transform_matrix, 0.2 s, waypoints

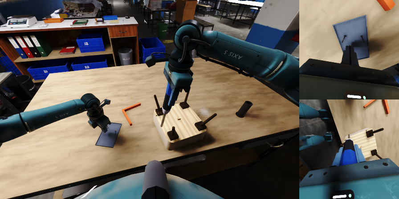R 439 -57 311, -2 10 -99, 98 22 0, 31. L 475 257 42, 1 -3 -100, -56 -83 2, 2. Base. Head 2 43. Camera 112 3 611, 73 3 -68, 4 -100 0
right matrix: -0.218 0.976 -0.022 0.439 0.971 0.219 0.101 -0.057 0.104 0.000 -0.995 0.311; gripper: 0.031
left matrix: 0.828 -0.561 0.014 0.475 -0.560 -0.828 -0.029 0.257 0.028 0.016 -0.999 0.042; gripper: 0.002
base: 0.000 0.000 0.000
head: 0.036 0.752

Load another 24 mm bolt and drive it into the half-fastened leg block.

right matrix: -0.191 0.980 -0.058 0.445 0.951 0.199 0.236 -0.023 0.243 -0.010 -0.970 0.303; gripper: 0.000
left matrix: 0.767 -0.638 0.057 0.468 -0.623 -0.764 -0.169 0.235 0.152 0.094 -0.984 0.064; gripper: 0.003
head: 0.039 0.752
